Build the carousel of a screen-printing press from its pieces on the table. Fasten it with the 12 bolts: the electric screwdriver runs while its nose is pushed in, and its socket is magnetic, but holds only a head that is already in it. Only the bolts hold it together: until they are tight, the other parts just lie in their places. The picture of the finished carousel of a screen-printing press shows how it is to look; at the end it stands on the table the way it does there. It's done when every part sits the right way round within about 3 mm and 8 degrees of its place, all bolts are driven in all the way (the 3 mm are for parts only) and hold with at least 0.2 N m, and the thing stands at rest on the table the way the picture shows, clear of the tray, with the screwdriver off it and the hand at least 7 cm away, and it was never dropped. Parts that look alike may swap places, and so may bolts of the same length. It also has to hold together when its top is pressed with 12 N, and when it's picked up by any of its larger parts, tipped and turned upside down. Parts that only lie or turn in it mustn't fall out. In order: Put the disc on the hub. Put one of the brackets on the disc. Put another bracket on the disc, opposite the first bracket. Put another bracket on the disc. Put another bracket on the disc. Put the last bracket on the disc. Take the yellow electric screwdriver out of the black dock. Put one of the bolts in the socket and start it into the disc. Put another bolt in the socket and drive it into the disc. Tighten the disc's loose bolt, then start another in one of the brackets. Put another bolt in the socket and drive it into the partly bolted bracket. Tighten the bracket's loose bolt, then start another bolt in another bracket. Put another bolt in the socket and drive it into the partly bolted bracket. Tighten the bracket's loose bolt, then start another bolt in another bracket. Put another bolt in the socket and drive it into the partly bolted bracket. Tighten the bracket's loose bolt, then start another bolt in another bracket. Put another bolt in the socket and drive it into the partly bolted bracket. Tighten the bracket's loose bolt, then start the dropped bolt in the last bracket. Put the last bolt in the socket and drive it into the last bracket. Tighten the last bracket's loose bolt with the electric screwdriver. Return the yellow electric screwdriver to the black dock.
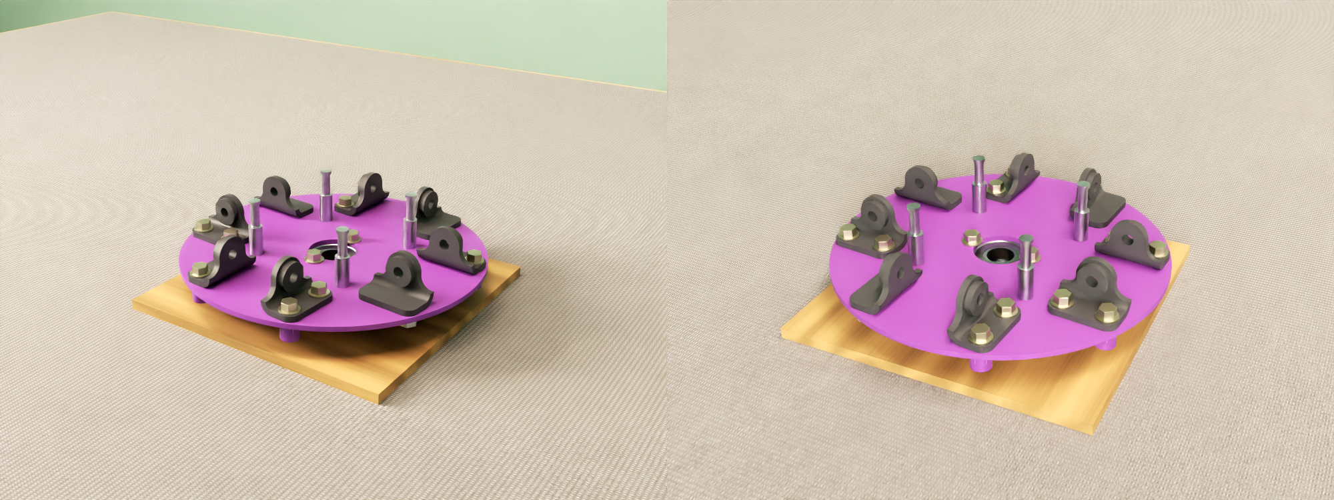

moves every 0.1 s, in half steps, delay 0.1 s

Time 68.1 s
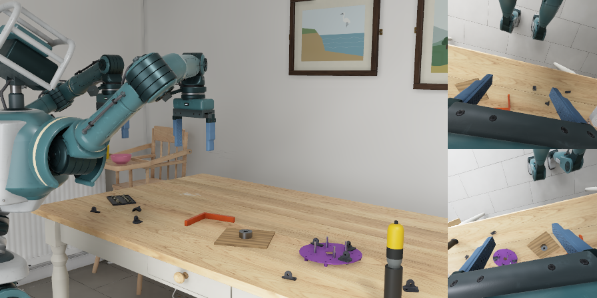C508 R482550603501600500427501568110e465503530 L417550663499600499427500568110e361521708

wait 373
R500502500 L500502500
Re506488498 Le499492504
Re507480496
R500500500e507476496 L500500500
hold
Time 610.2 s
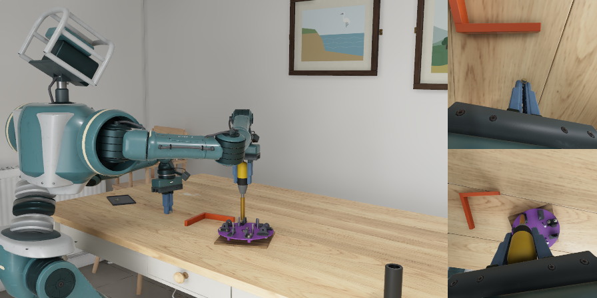C508 R518590694500600502595500467036e506551621 L453627727507599487430496429004e376593739

R454440521e496458522 L510494491441516463500e452522499
R425466536 L512492492436516458500
R408488541498500501500e490476538 L512492490435516456500
R402486545499500502500e487470543 L513484494437514454500e483530478
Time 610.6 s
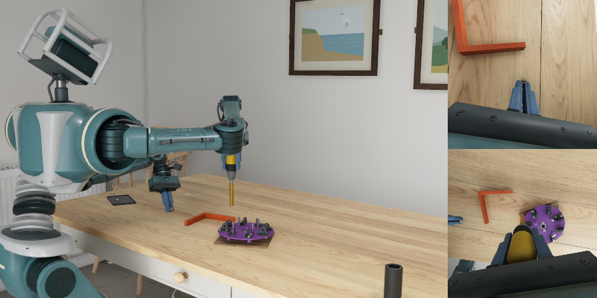C508 R501581702500600501595500468036e505544627 L455624725531573439418488444004e367598737

R402486543 L510486493439512453500
R406488543 L509486495439510453500
R409484545 L510482499446508457500
R408488543 L506484500457506465500
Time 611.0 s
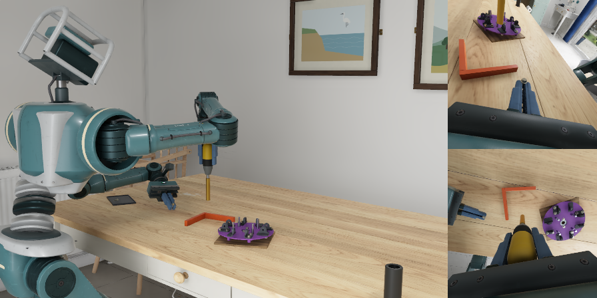C508 R481579711500600501595500467036e500541638 L457621724543529415412495454004e368604731

R408490543e470474554 L502478499474504476500
R406490543501500502500e463466554 L500472500488502489500e506500498
R412488540 L500478500
R419490538
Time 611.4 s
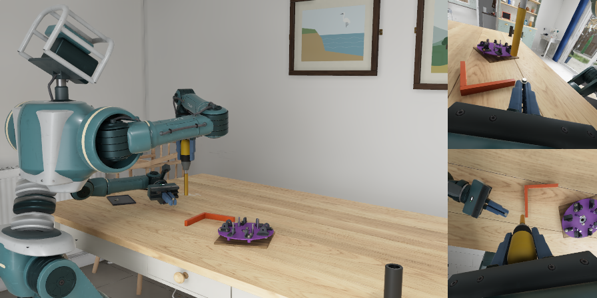C508 R462577720499600501595501467036e493536650 L458617724544518412411498455004e370604730

R442496529
R468510513
R488512503
hold
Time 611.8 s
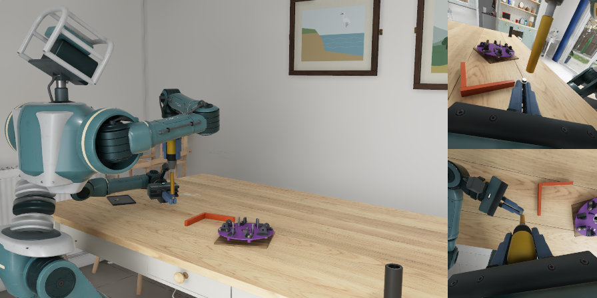C508 R456578723499600501594501467036e489536656 L458616724544518412411498455004e370604730

hold
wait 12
L498498499
L497494497
L498492494
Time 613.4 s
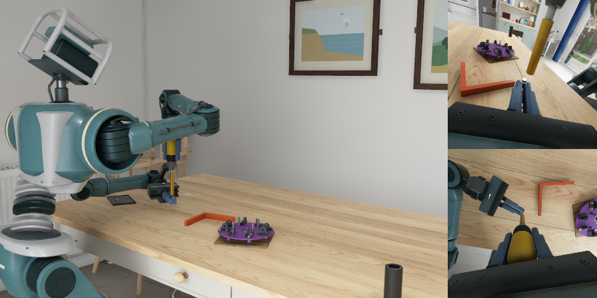C508 R456578723499600501595501467036e489536656 L457616724544519412411498455004e370604730

R500498500 L498492492
L498494492
L498494494
L499494496
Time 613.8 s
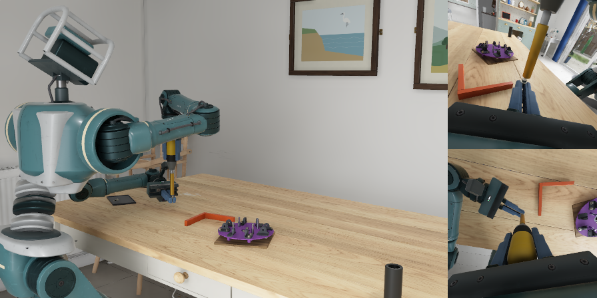C508 R456578723499600501595501467036e489536656 L457615723544519412411498455004e369605730

L499494496
hold
hold
hold
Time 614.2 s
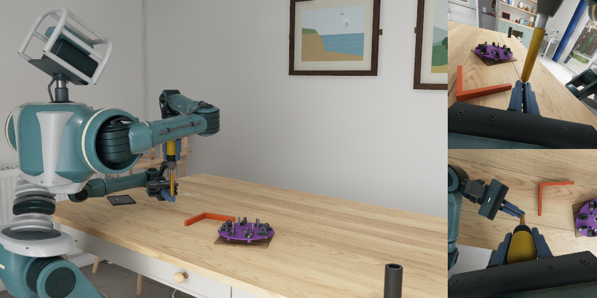C508 R456578723499600501595501467036e489536656 L457614722544518412411498455004e369605729

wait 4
L500494500
L500488500
L500484500
L502482499
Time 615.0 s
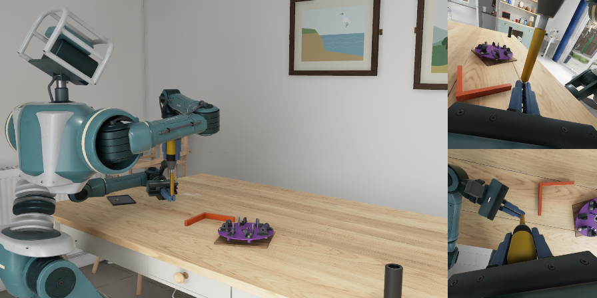C508 R456578723499600501595502467036e488536656 L457613722544519412411497455004e368605730

L502486499
hold
hold
hold
hold
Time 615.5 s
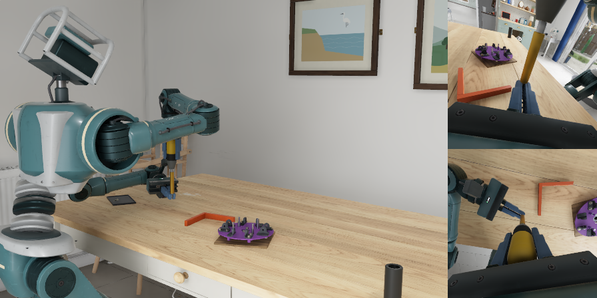C508 R456577723499600501595501467036e488535656 L457611722544519412411498455004e368605730

hold
hold
hold
hold
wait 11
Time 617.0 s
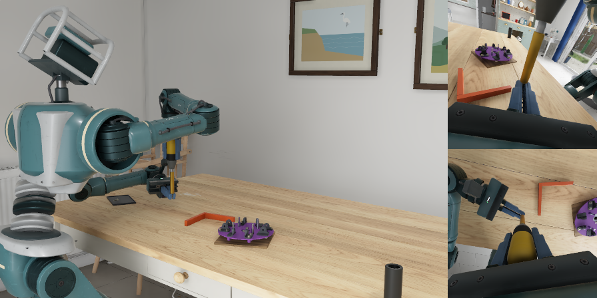C508 R456577723499600501595501468036e488535656 L457611722544519412411498455004e369605730

hold
hold
hold
hold
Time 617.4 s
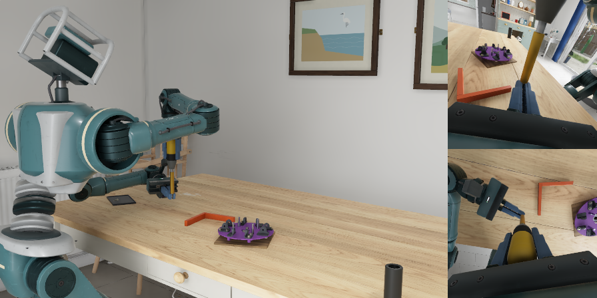C508 R456577723499600501595501468036e488535656 L457611722544519412411498455004e369605730

hold
hold
hold
hold
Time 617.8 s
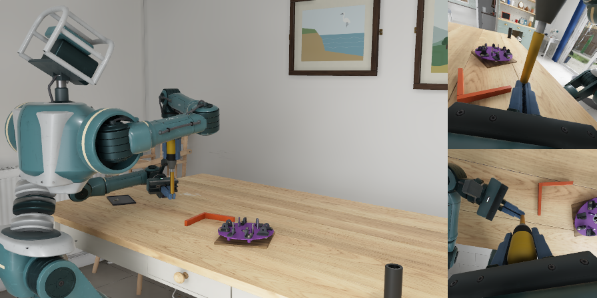C508 R456577723499600501595501468036e488535656 L457611722544519412411498455004e369605730

hold
hold
hold
hold
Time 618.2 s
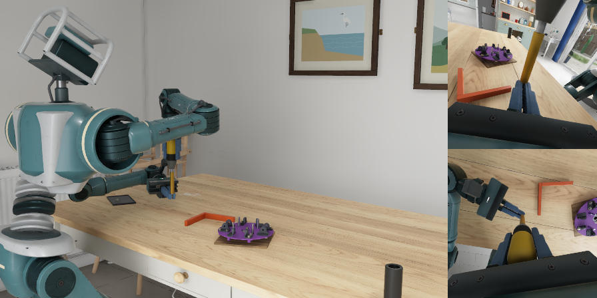C508 R456577723499600501595501467036e488535656 L457611722544519412411498455004e369605730

hold
hold
hold
hold
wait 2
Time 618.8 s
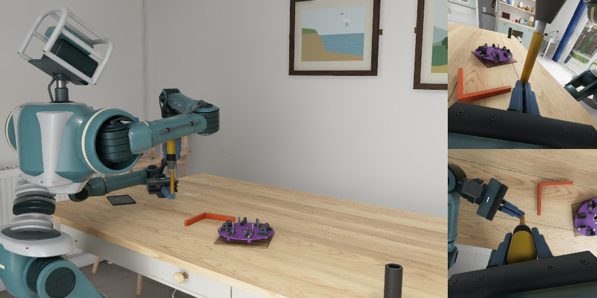C508 R456577723499600501595501467036e488535656 L457611722544519412411498455003e368605730

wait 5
L500498500498500501515
hold
hold
hold
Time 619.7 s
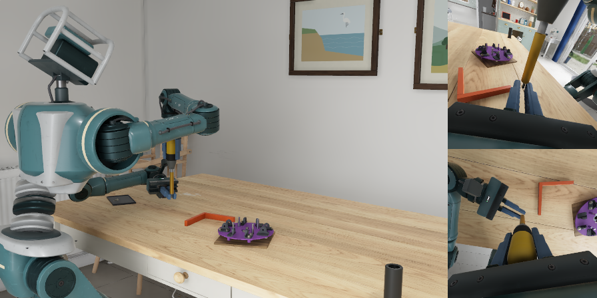C508 R456578723499600500595501467035e488536656 L457611722544519412411497455018e369605730

L498502499500500500500
R500486500 L495504510
R500472500 L489504526500500500494
R513470486 L479508537502498506500
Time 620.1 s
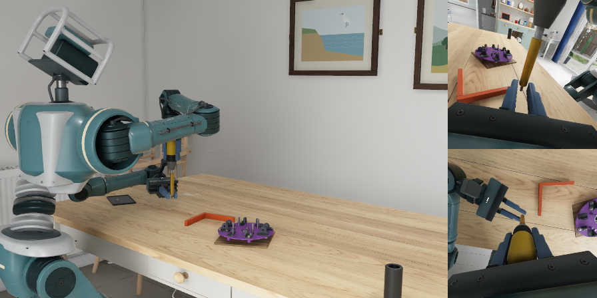C508 R456577723499600501595501467036e488535656 L456611724544518412411498455018e368604731

R529480465 L470512542506496515500
R550492442 L457518552511492530500
R563500430 L442522560515488544500
R568504424 L432526567519484553500
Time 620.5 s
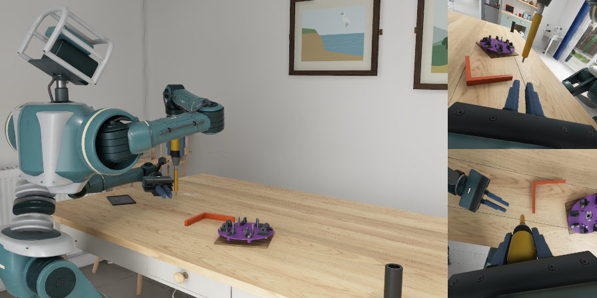C508 R466574712499600501595501467036e496535645 L447615736543533416415483449012e362601737

R563504424 L429522572520480557500
R565504423 L424518578520476557500
R566506425 L424518576522474554500
R568506426 L424520578523470552500
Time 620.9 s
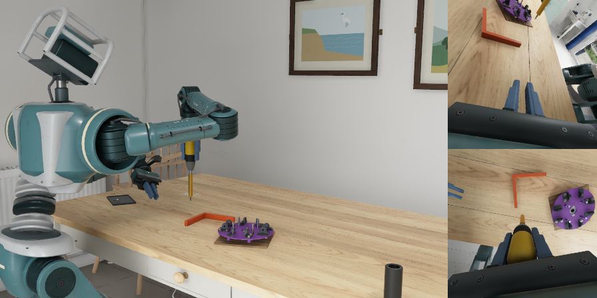C508 R478575698499600502595502467036e504538626 L433619750538558428434463435012e351595744

R565504427 L424520576524468549500
R564504426 L424520578526466547500
R563508424 L425518580527464544500
R565508423 L425518580529460542500
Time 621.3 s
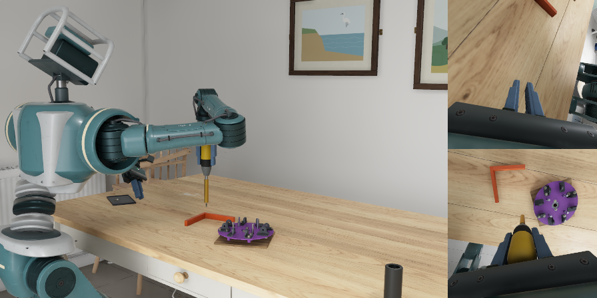C508 R493577680499600501595501467036e507540608 L415624769526584453472460413012e341589749

R567508422 L424516578529458537500
R563514430 L427516573531458535500
R557524436 L428516575534456532500
R537536460e491508453 L434514569532460526500
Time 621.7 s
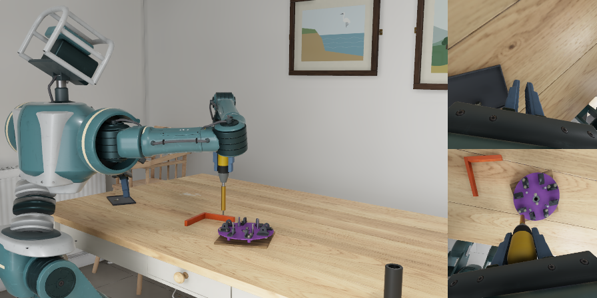C508 R507581665499600501595502467036e506543591 L399627785513597480510479403012e333584750

R515546485 L441510563529464523500e473486501
R502542499e498510492 L454508549522472519500
R499530502 L470504532515482510500e492488500
R498518501e500512500 L484504515508490506500
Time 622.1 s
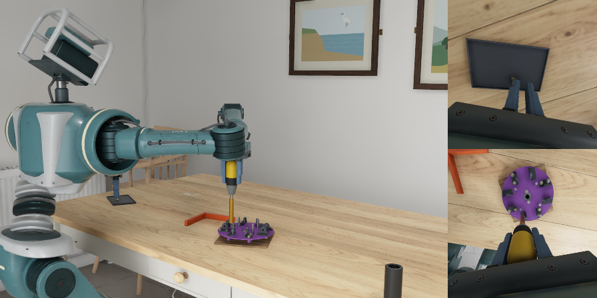C508 R509590663499600501595501467036e505545588 L389630796502600498532498405012e328583751

L496498507e500490500
Re500508500
Le502492499
Re500508500
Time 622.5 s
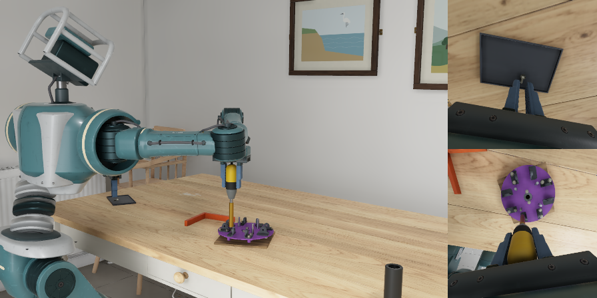C508 R508591663499600501595501467036e505545588 L388630797501600500534500406012e328583751

Le499492498
Re500508500
Le499492498
Re500508500
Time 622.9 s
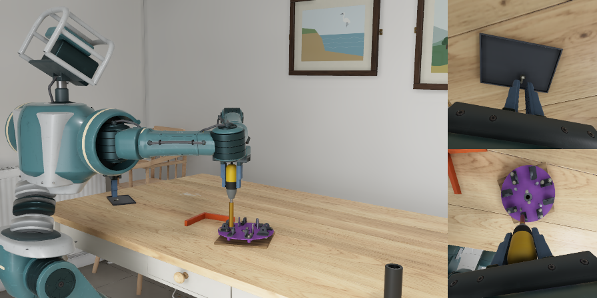C508 R508591663499600501595501467036e505545588 L388630796501600500534499406012e328583751

Le499492498
Re500508500
Le499492498
Re500506500
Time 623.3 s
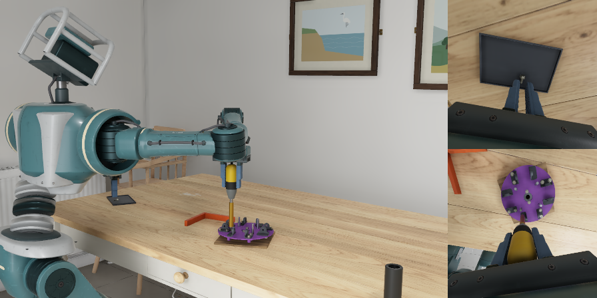C508 R508591663499600501595501467036e505545588 L388630797501600500534499406012e328583751

Le499492498
Re500508500
Le499494498
Re500506500
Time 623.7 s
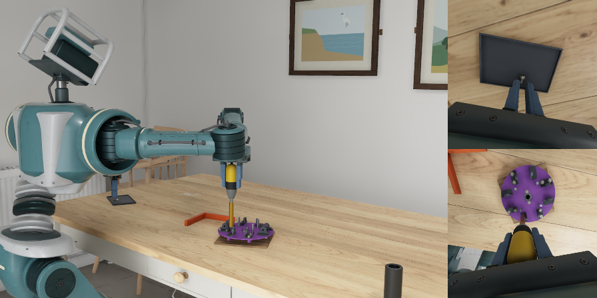C508 R508591663499600501595501467036e505545588 L388630796501600500534499406012e328583751

Le499492498
Re500506500
Le500494500
hold
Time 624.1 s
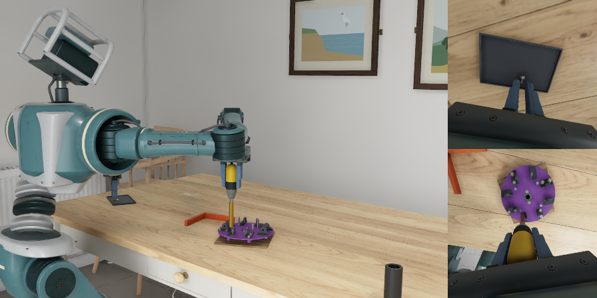C508 R508591663499600501595501467036e505545588 L388630797501600500534499406012e328583751

hold
hold
hold
R500498500
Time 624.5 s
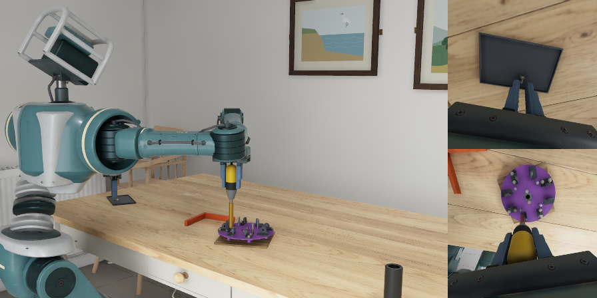C508 R509591663499600501595501467036e505545588 L388629797501600500534499406012e328582751

hold
hold
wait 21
L498502501
R499500502 L498512501
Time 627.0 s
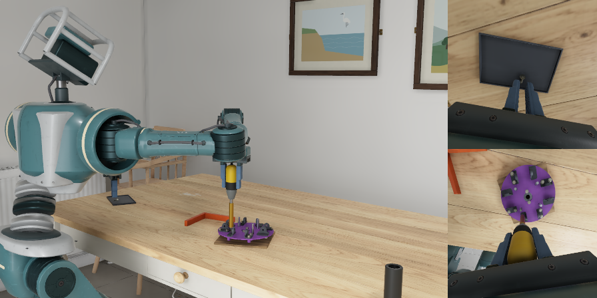C508 R509591663499600501595501467036e505545588 L388629797501600500534499406012e328582751

R499502504 L496518501
L496520501
L496514501
R500498500 L500510500
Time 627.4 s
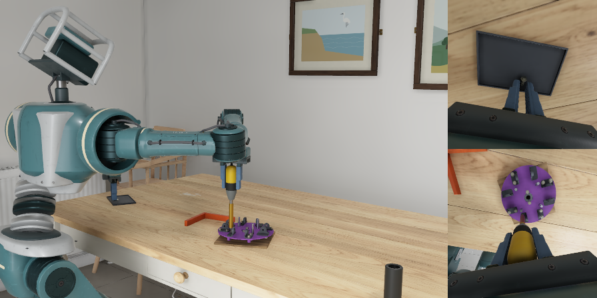C508 R508591664499600501595501467036e506545588 L387633797501600500534499406012e328583750

R500500500 L500508500
R502500499 L499506498
L499504498
L500502500
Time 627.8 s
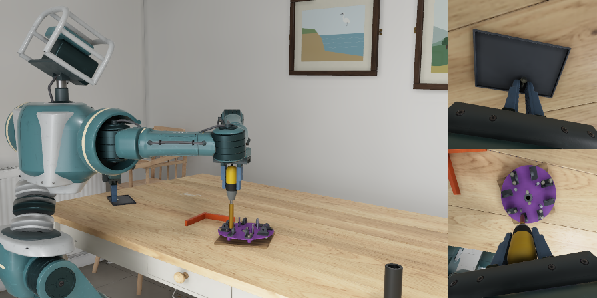C508 R509591664499600501595501467036e506545588 L387634797501600500534499406013e328584750

L500502500500500500488
hold
hold
hold
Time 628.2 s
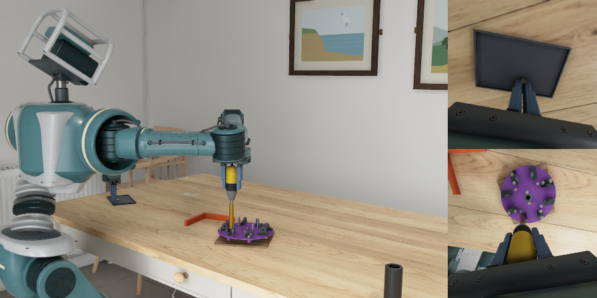C508 R509591664499600501595501467036e505545588 L387634797501600500534500406004e328584750

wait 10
R500500500
R500504500
R498506501
R499506502
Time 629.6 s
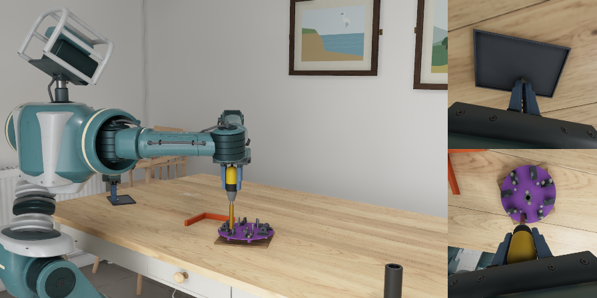C508 R509592664499600501595501467036e506545588 L387634797501600500534500406004e328584750

R499504502
R500504500
hold
hold
